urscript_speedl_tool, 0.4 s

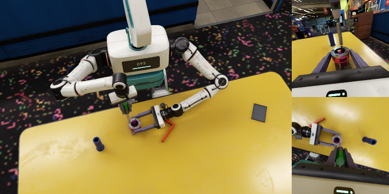R -158 1152 666, 0 100 0, -93 0 -37, 28. L -128 1320 665, -95 22 -22, -23 0 97, 78. Base. Camera 1379, -4 84 54, 100 5 0

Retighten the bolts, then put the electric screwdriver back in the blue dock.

speedl(in_tool([0.000, 0.000, 0.000, 0.00, 0.00, 0.00]), a=5) # right
rq_move(220) # right
speedl(in_tool([-0.006, -0.003, 0.000, 0.00, 0.00, 0.00]), a=5) # left
rq_move(106) # left
set_base([0.000, 0.000, 0.000])
